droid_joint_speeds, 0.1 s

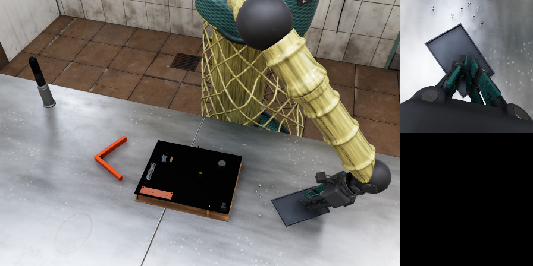R joints 106 26 31 89 120 70 8, 694 -298 791, -43 -26 -87, -52 85 0, 11. Torso joints 700. Base. Camera 1094 -893 1762, -60 33 -73, 48 88 0

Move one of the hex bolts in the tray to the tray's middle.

[0.00, 0.00, 0.00, -0.01, 0.00, 0.00, -0.01, 0.93, 0.000, 0.000, 0.000, 0.00]
